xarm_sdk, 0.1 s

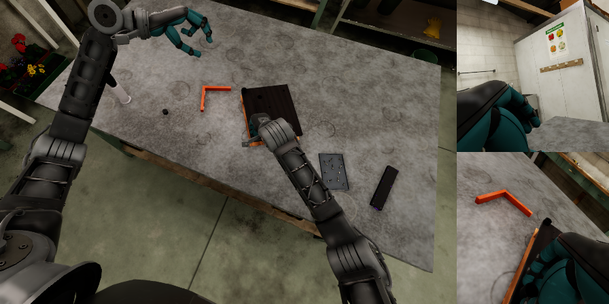R 555 59 79, 0 0 -100, 87 50 0, 14, tips 15 29 124, 24 59 125, 6 59 125, -10 43 56. L 610 272 354, 15 -69 -70, -72 42 -56, 32, tips 16 -23 125, 23 -70 125, 7 -70 125, -10 -40 66. Base. Camera 211 22 737, 33 14 -93, 40 -92 0
right.set_servo_cartesian([554.6, 59.3, 78.8, -179.8, 0.1, 119.8])
right.set_gripper_position(128)
right.move_thumb(14.9, 29.3, 124.3)
right.move_index(24.0, 58.7, 125.2)
right.move_middle(5.9, 58.8, 125.0)
right.move_ring(-10.2, 42.8, 55.9)
left.set_servo_cartesian([609.5, 271.9, 354.0, -141.5, -25.8, -139.3])
left.set_gripper_position(285)
left.move_thumb(15.6, -22.8, 124.6)
left.move_index(23.4, -69.9, 125.2)
left.move_middle(6.6, -70.0, 125.0)
left.move_ring(-9.8, -40.0, 65.9)
base.move(0.0, 0.0, 0.0)

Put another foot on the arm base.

right.set_servo_cartesian([552.5, 58.8, 74.2, -179.8, 0.1, 119.8])
right.set_gripper_position(0)
right.move_thumb(16.5, 44.3, 120.3)
right.move_index(22.0, 51.6, 122.4)
right.move_middle(5.7, 51.8, 122.0)
right.move_ring(-10.2, 42.3, 56.0)
left.set_gripper_position(288)
left.move_thumb(15.5, -22.9, 124.6)
left.move_index(23.3, -69.9, 125.2)
left.move_ring(-9.8, -40.0, 66.0)
